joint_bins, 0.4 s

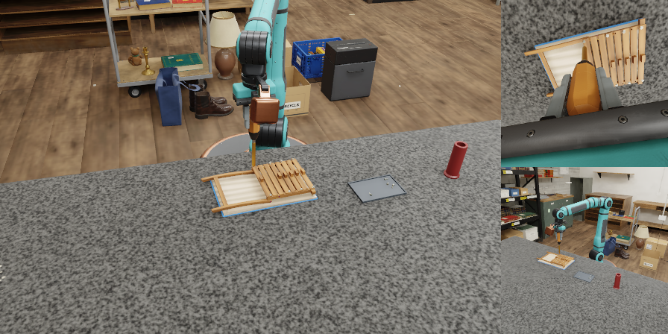R joints 41 -11 111 1 79 -25, 429 -317 198, 0 0 -100, 28 96 0, 31. Base. Camera 1378 -928 855, -69 43 -58, 53 85 0

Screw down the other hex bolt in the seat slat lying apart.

128 128 128 128 128 128 49 128 128 128
